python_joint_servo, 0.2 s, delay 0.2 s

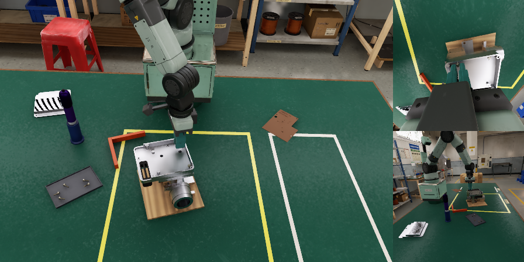R joints 29 45 44 122 -56 36 -50, 398 8 148, 0 0 -100, 96 27 0, 8. Camera 1090 14 869, -72 4 -70, 1 100 5
arm.servo_j([0.514, 0.780, 0.764, 2.134, -0.982, 0.632, -0.881])
arm.gripper.move(0.008)

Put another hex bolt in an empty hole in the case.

arm.servo_j([0.509, 0.783, 0.754, 2.139, -0.993, 0.621, -0.871])
arm.gripper.move(0.006)
